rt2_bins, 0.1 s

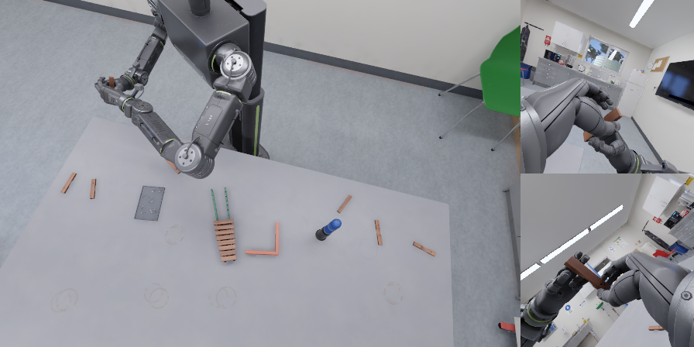R 400 -161 276, 35 89 28, 83 -43 35, 12, tips 13 28 103, 20 53 105, 5 53 105, -8 36 47, -18 35 43. L 382 -156 336, -35 -89 -29, -83 44 -35, 31, tips 12 -18 105, 20 -61 106, 6 -61 105, -8 -34 54, -18 -33 49. Base. Camera 453 707 1137, -29 -27 -92, -76 65 5

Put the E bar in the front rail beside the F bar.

0 129 128 125 125 128 128 255 128 128 128 128 128 128 128 128 128 128 128 128 128 128 128 131 134 130 128 128 128 153 128 128 128 128 128 128 128 128 128 128 128 128 128 128 128 128 128 128
